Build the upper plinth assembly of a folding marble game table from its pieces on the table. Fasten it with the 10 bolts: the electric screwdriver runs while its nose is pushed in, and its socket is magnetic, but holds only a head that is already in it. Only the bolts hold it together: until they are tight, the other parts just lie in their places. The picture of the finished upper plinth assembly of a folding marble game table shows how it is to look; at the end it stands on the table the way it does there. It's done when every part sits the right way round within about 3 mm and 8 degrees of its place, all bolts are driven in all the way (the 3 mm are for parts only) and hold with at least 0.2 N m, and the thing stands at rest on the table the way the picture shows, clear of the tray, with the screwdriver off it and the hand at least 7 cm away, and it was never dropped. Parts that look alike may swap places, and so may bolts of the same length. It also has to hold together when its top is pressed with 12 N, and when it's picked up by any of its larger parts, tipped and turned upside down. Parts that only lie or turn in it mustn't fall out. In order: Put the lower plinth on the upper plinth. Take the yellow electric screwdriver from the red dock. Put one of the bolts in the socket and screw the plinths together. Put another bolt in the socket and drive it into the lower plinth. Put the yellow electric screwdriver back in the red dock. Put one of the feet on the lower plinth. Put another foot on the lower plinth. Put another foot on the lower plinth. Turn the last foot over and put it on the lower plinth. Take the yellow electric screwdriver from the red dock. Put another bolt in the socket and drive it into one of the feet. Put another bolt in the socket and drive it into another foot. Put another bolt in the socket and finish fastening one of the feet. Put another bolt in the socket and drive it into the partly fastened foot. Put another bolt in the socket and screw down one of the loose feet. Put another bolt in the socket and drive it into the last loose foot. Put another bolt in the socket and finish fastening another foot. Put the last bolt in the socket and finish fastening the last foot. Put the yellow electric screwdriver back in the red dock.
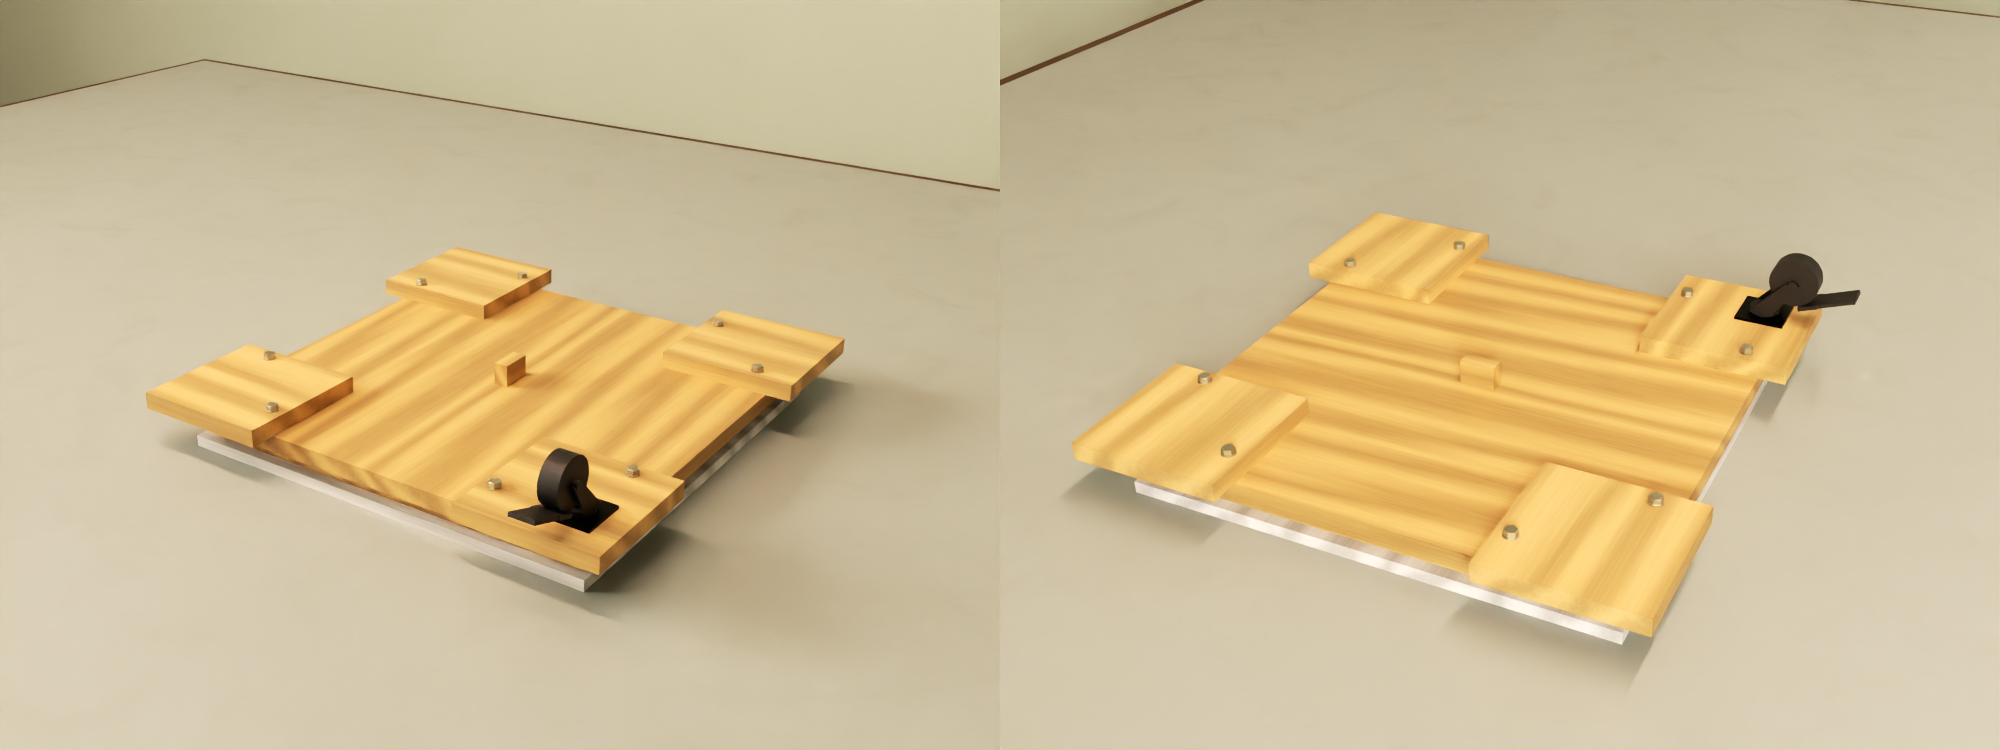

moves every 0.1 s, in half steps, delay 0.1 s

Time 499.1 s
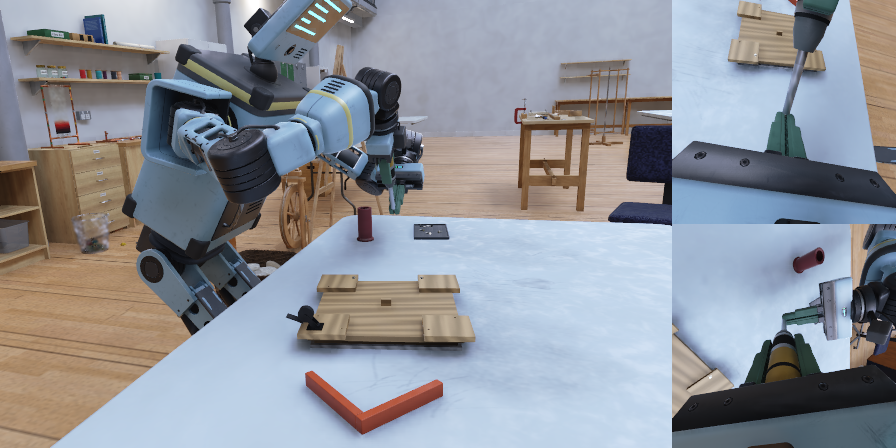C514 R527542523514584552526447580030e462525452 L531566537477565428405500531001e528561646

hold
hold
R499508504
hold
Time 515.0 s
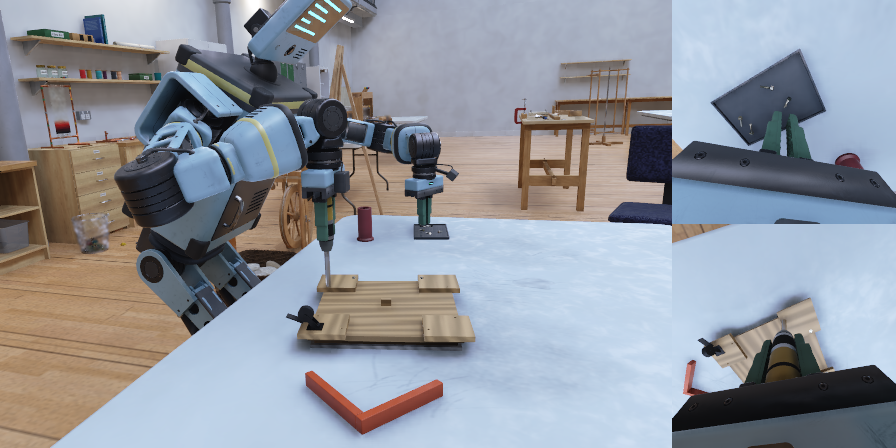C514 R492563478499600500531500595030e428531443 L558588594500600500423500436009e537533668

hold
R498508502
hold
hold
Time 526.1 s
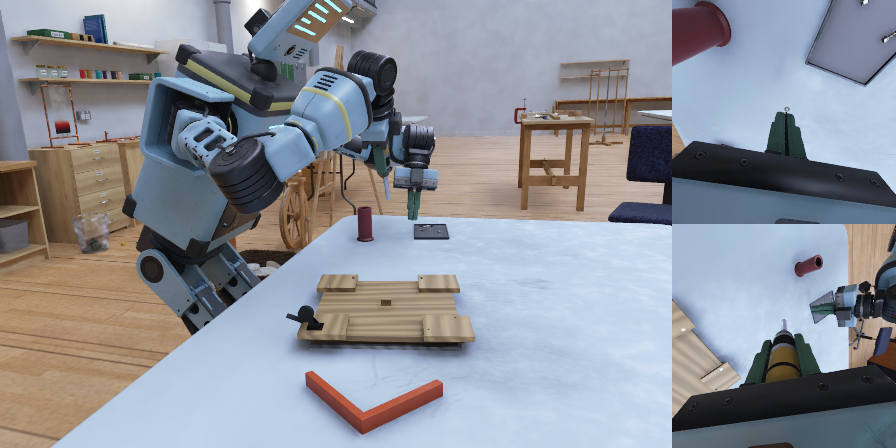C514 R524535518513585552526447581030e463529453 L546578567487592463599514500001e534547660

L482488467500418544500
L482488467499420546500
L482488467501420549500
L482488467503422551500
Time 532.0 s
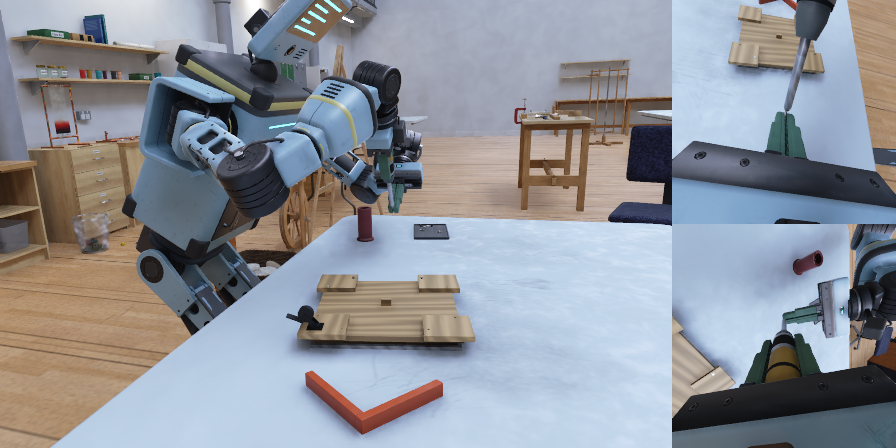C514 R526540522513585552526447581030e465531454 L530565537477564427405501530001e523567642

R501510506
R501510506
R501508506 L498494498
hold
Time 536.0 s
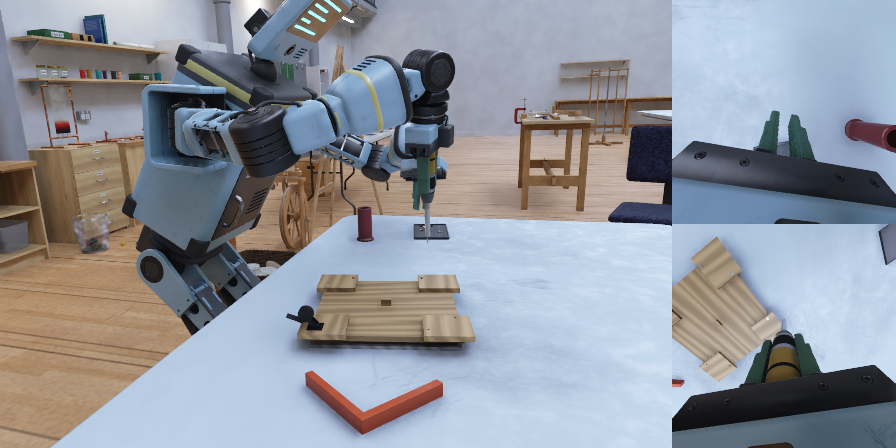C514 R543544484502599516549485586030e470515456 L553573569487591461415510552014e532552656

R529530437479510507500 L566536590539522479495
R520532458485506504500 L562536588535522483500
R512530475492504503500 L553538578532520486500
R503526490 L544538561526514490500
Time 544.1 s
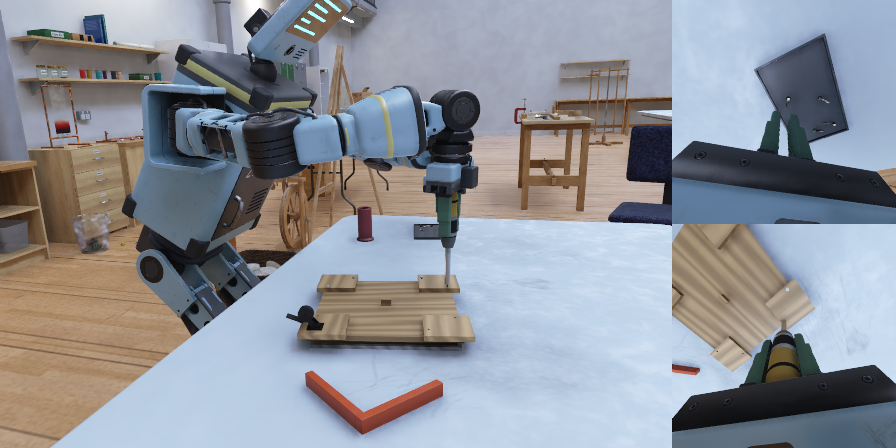C514 R548561471498600501555500583030e474517459 L573588595500600500431500572012e535545662

hold
Re500514502
hold
R500512500
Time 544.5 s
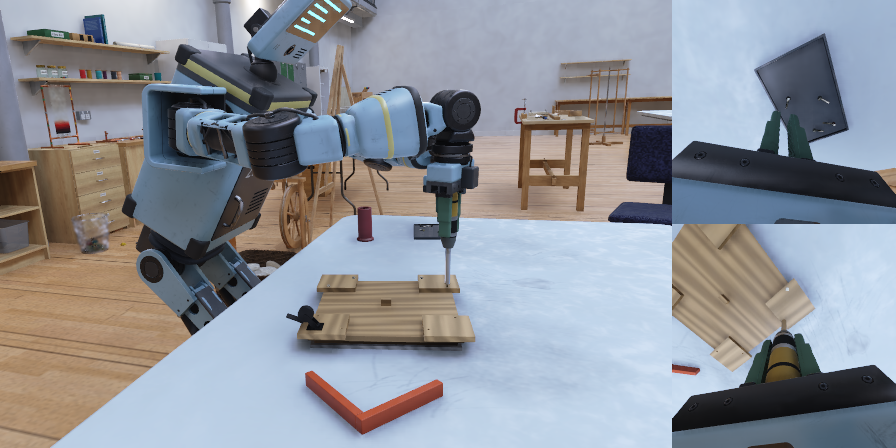C514 R548561471498600502555500584030e475518459 L573588596500600500431500572012e535545662

L500502500502500500500
hold
R502512500
hold
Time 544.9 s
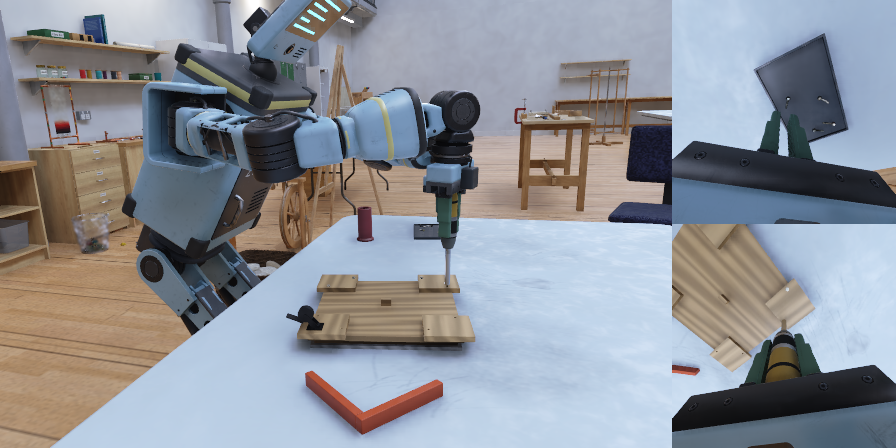C514 R548562471498600502555500584030e474519459 L572588595500600501431500572012e535545661

hold
hold
hold
R500512500
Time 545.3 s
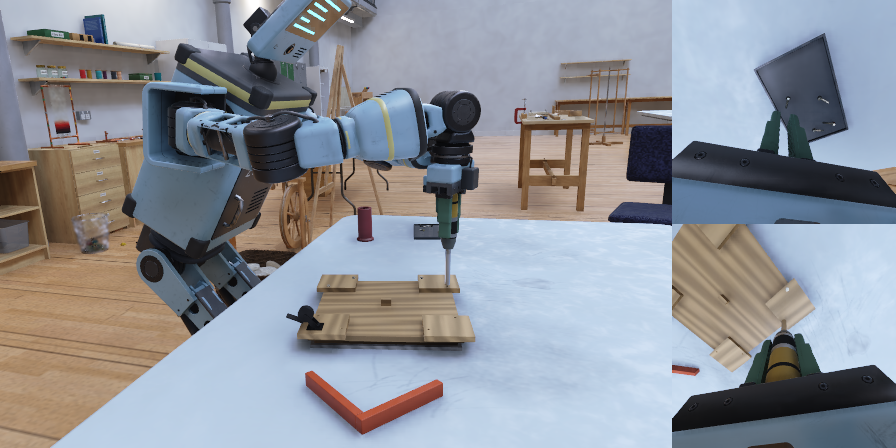C514 R548562471498600502555500584030e475519459 L572588596500600501431500572012e535545661

hold
hold
hold
R502512500
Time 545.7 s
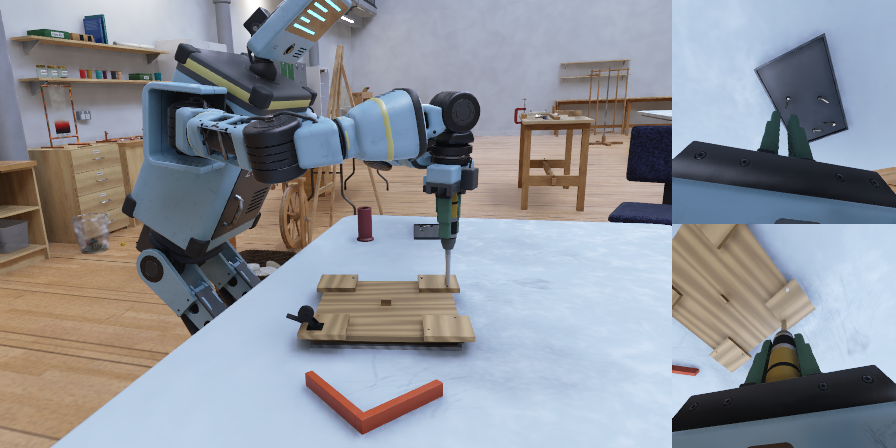C514 R548562471498600502555500584030e474519459 L572588596500600501431500572012e535545661

hold
hold
R500512500
hold
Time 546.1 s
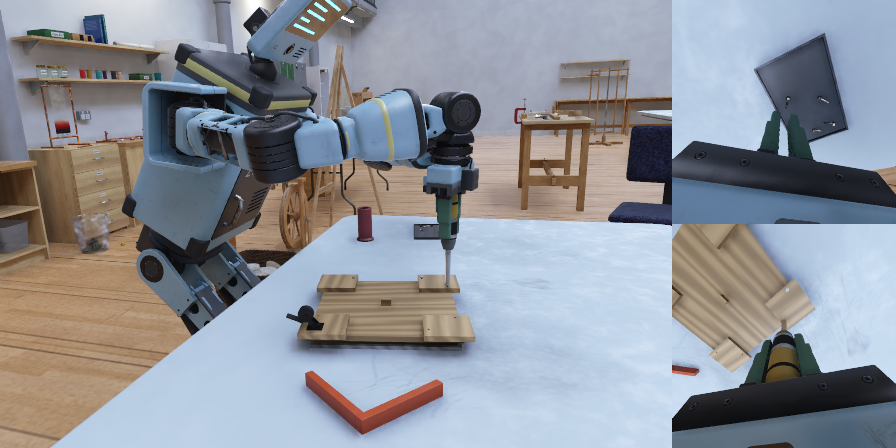C514 R548562471498600502555500584030e475519459 L572588596500600501431500572012e535545661

hold
hold
R502512500
hold
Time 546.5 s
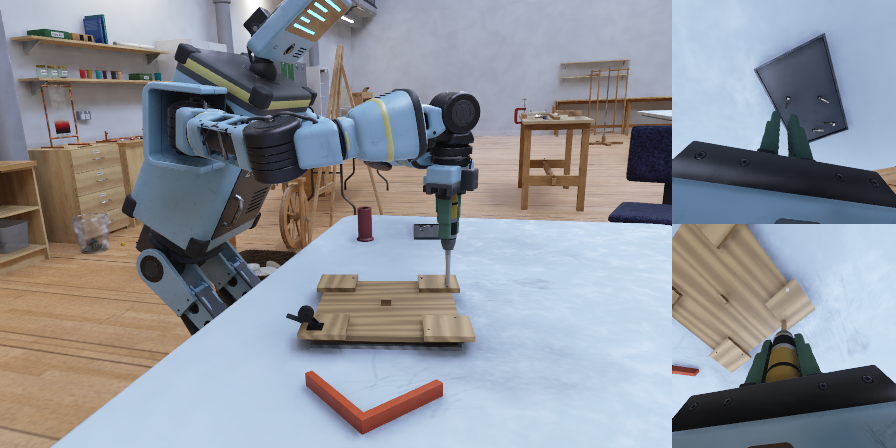C514 R548562471498600502555500584030e474519459 L573588596500600501431500572012e535545661

hold
R500514500
hold
hold
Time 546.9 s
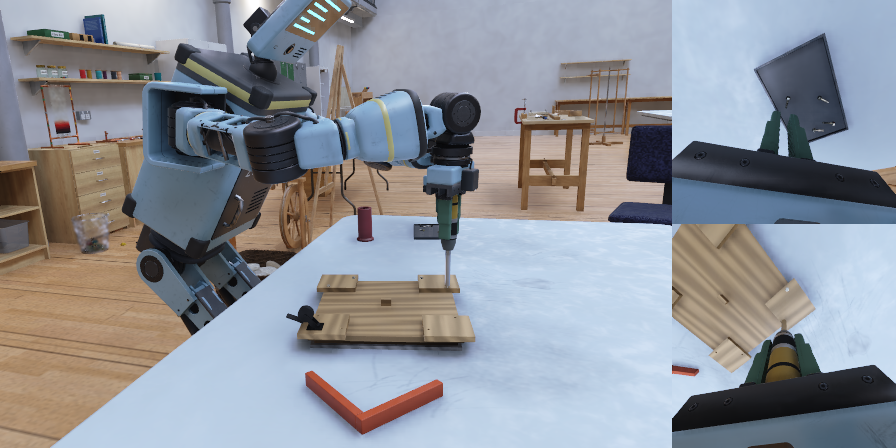C514 R548563471498600502555500584030e474519459 L573588596500600501431500572012e535545661

hold
hold
hold
R502514500
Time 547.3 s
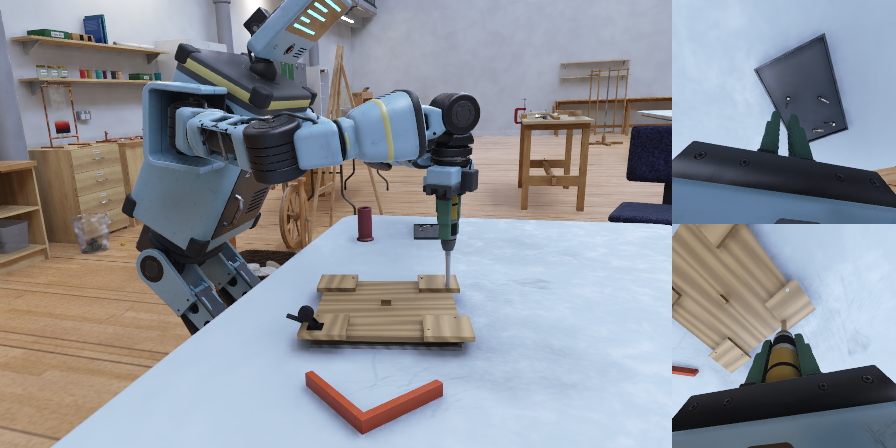C514 R548563471498600502555500584030e474519459 L573588596500600501431500572012e535545661

hold
hold
hold
hold
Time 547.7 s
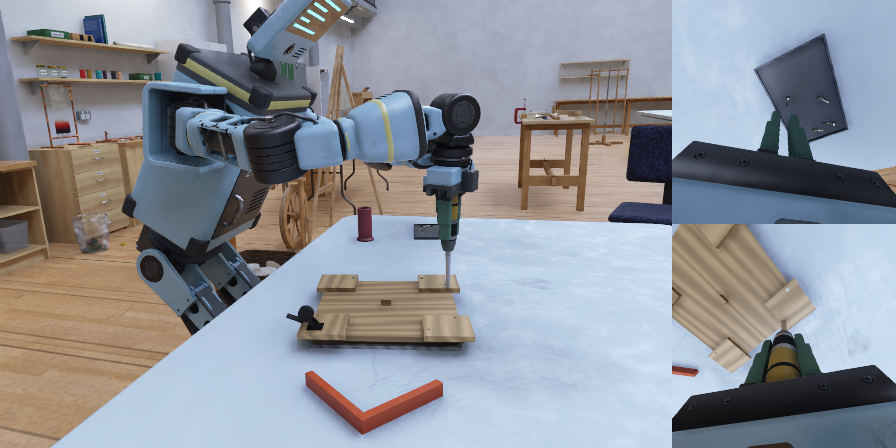C514 R548563471498600502555500584030e475519459 L572588596500600501431500572012e535545661

hold
hold
hold
hold
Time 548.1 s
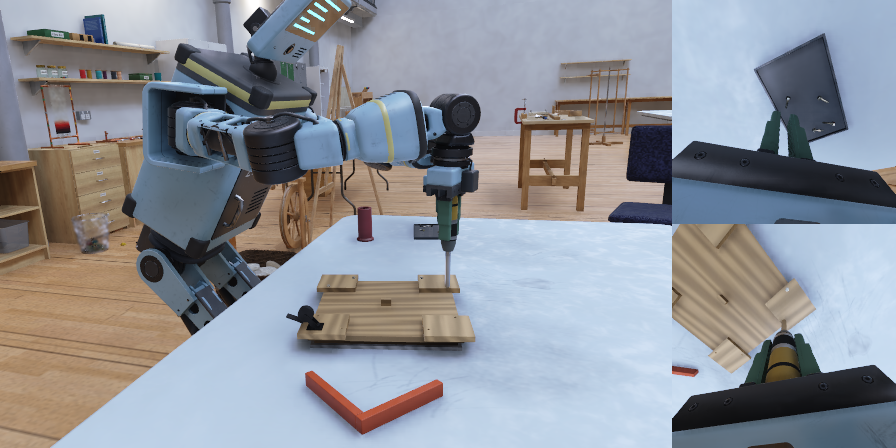C514 R548563471498600502555500584030e475519459 L572588596500600501431500572012e535545661

R500514500 L500502498500500500503
L496504497
L491506495500500500497
L485512490
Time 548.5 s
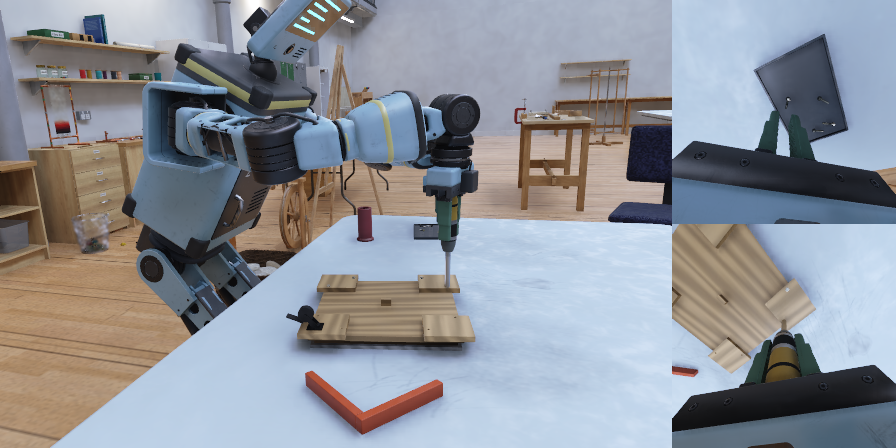C514 R548563471498600501555500584030e474520459 L572589595500600500431500572015e534545661

L484516486
R502512500 L486518486
L489516490500498500500
L495514493
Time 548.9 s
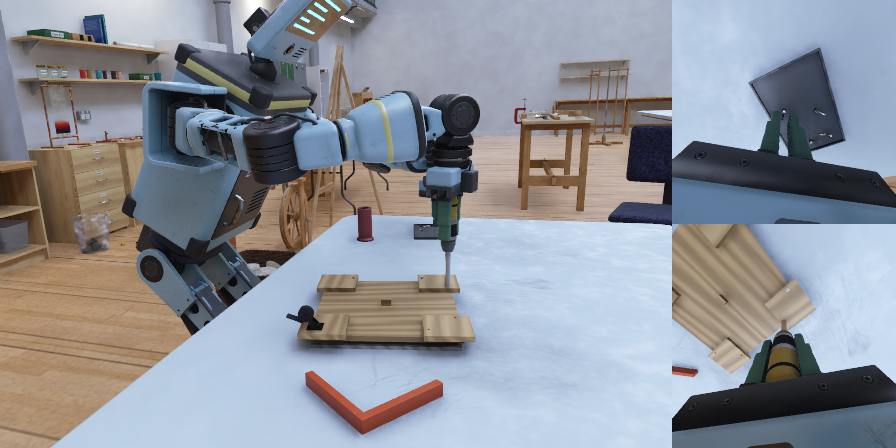C514 R548563471498600502555500584030e474520459 L569591593500600500431500572011e534547661

L498510498
hold
L500502500
hold
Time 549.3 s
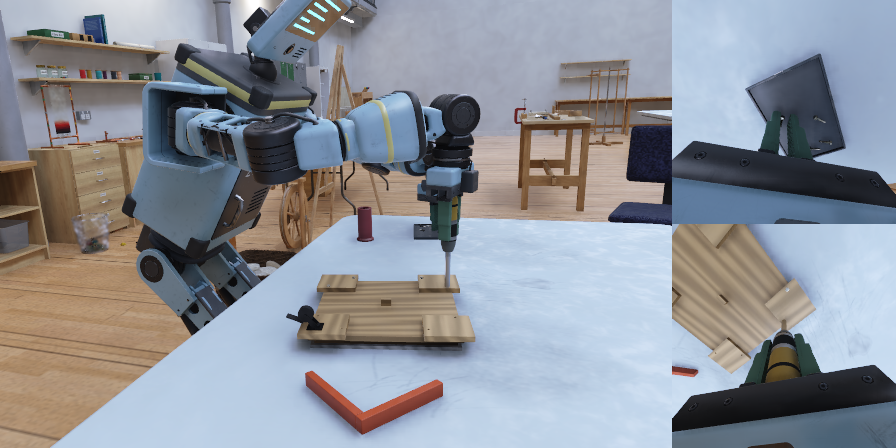C514 R548563471498600502555500584030e474520459 L568593592500600500430500572011e533548660

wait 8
L502504498
L502508498
L503512496
L503512496
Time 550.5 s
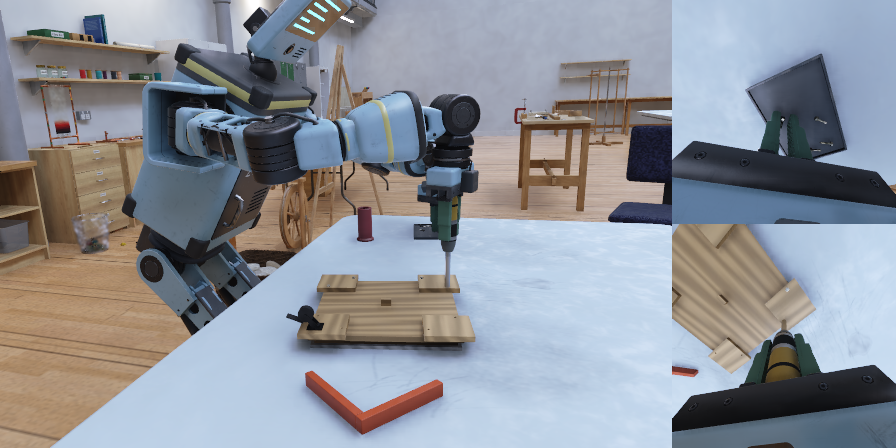C514 R548563471498600502555500584030e474520459 L568594592500600500430500572011e533548660

L503508496
L500500500
hold
hold
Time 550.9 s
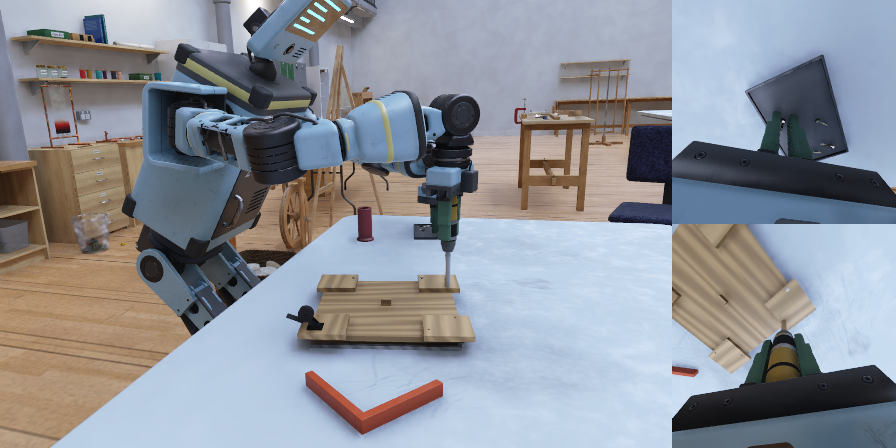C514 R548563471498600501555500584030e474520459 L568595592500600500430500572011e533549660

L502502498
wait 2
L502500500500500500489
R500514500
hold
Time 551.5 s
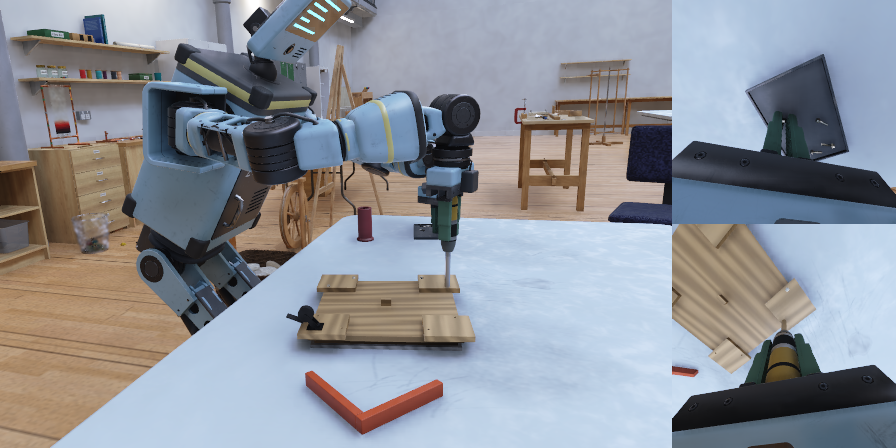C514 R548563471498600502555500584030e474520459 L568595592500600500430500572006e533549660

L500502498
hold
hold
hold
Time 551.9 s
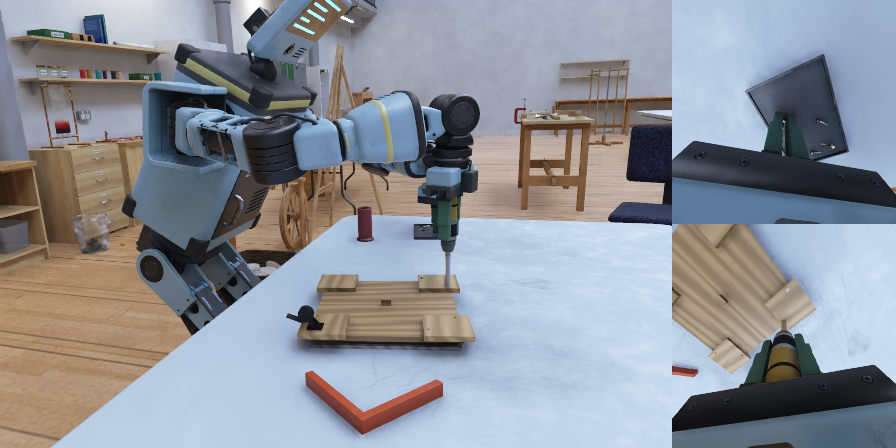C514 R548563471498600502555500584030e474520459 L568595592500600500430500572006e533549660

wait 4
L500500500
L500496500
L498494500
L496490501
L492494503
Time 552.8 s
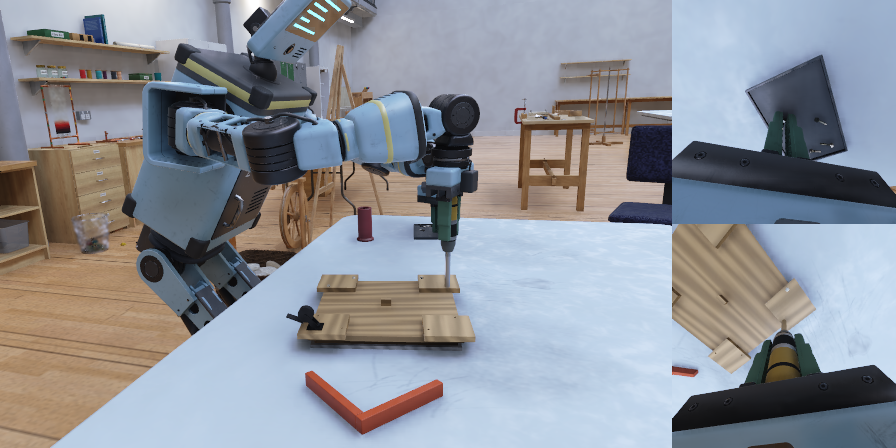C514 R548563471498600502555500583030e474520459 L568594592500600500430500572006e533549660

L488498502
L488504502
L492508501
L496510501
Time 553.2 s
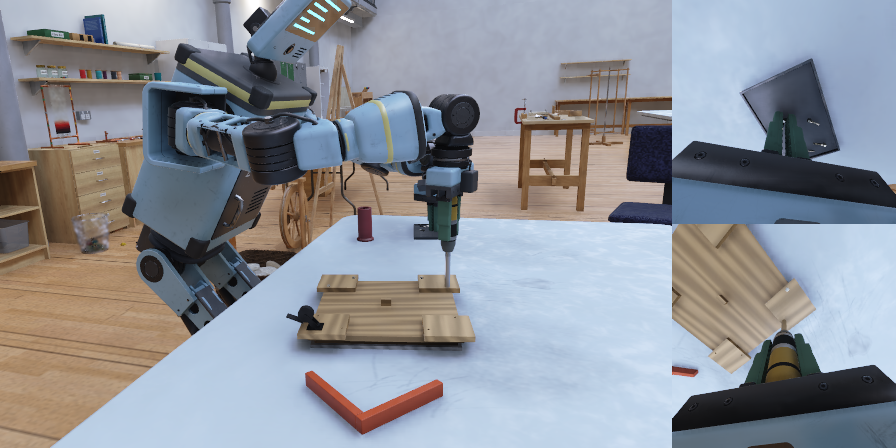C514 R548563471498600502555500583030e474520459 L565593592501600500430500572006e533549661

L498508500500500500514
L500504500500502500505
hold
L502498500
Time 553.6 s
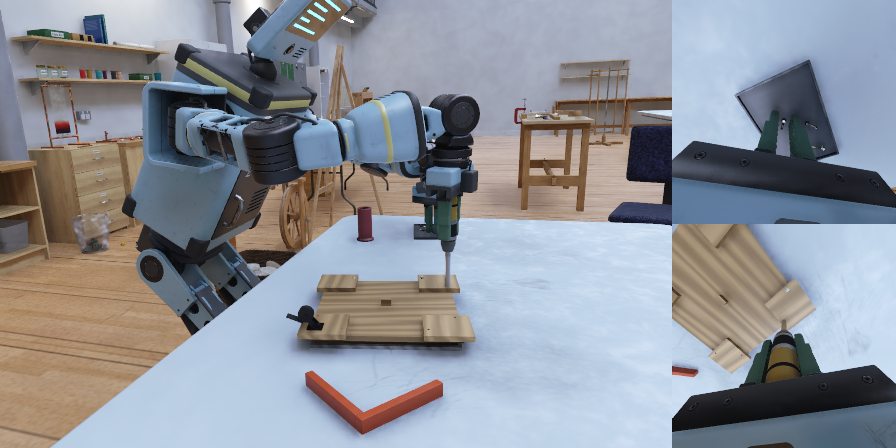C514 R548563471498600502555500583030e474520459 L564595593500600500431500572017e532550662

L502492500
L509482505
L516474512
L520474517
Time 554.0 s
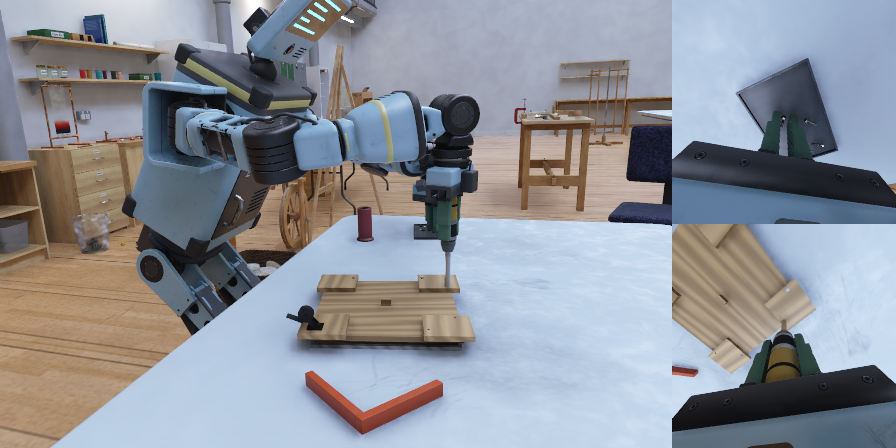C514 R548563471498600502555500583030e474520459 L565593593500600500431500572011e532549662

L518480517
L512488512
hold
hold
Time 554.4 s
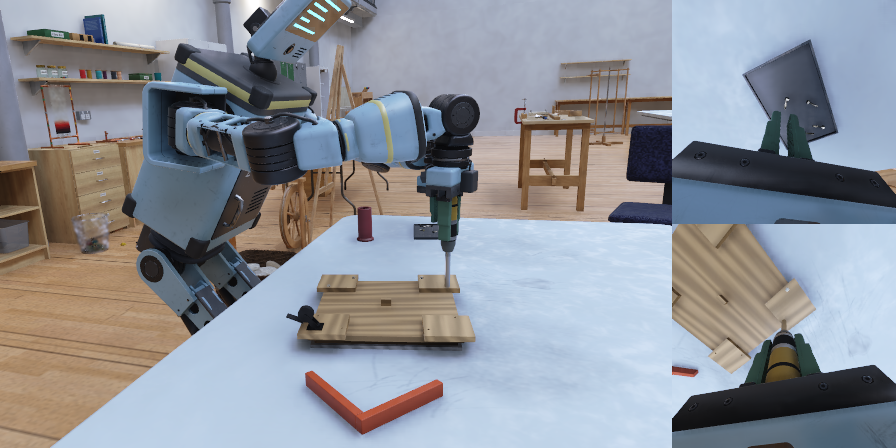C514 R548563471498600502555500583030e474520459 L568588597500600500431500572011e533546664

hold
hold
hold
hold
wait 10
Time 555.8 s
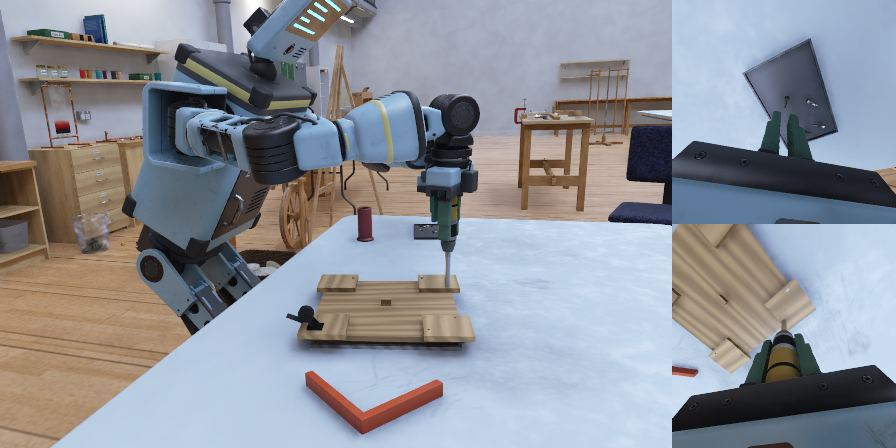C514 R548563471498600502555500583030e474520459 L568588597500600500431500572011e533546664

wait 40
L502502498500500500503
L500506498
L497512495502500500495
L495520493
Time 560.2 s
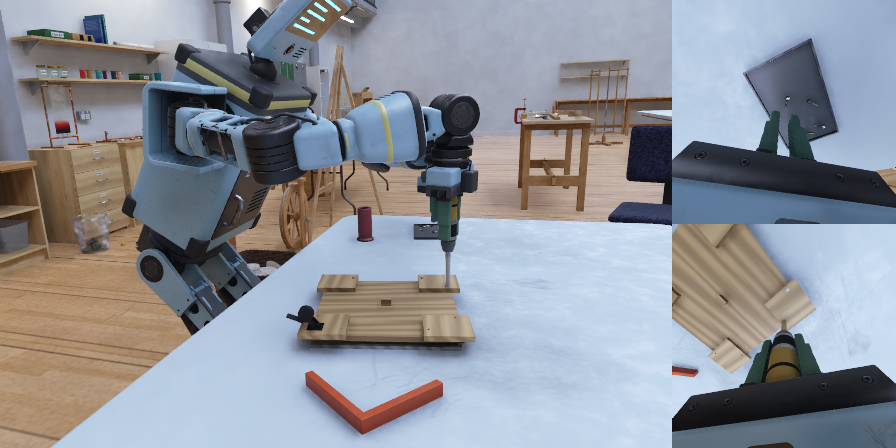C514 R548563471498600502555500584030e474520459 L569589597501600500431500572014e533547664

L493524493500498502500
L495522495
L498516498
L500510498
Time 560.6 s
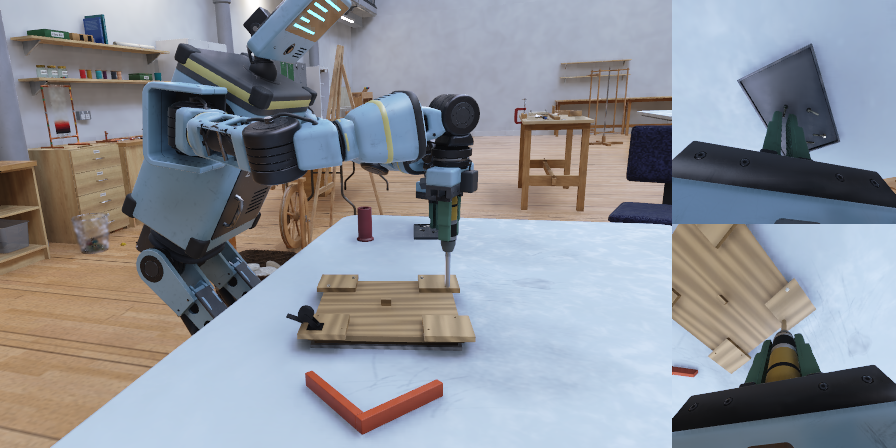C514 R548563471498600502555500583030e474520459 L567593596500600501430499572008e532549663

hold
hold
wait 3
L502502500
L502506500
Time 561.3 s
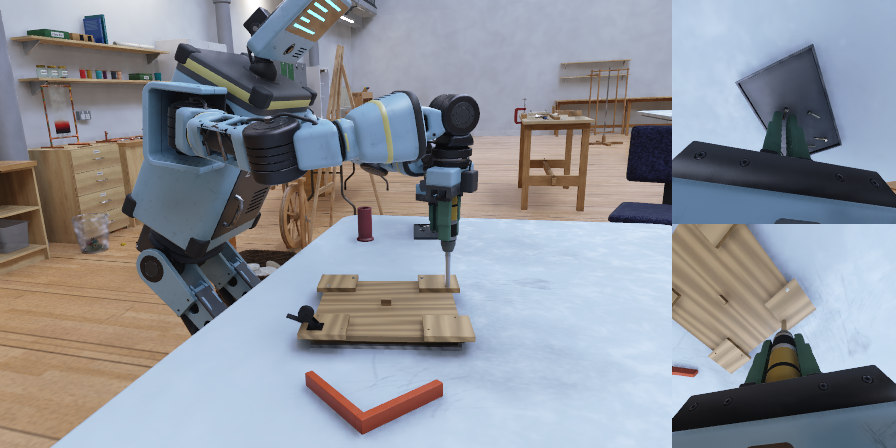C514 R548563471498600502555500583030e474520459 L567594595500600500430499572008e532549663

L502510500
L500510498
hold
L500500498
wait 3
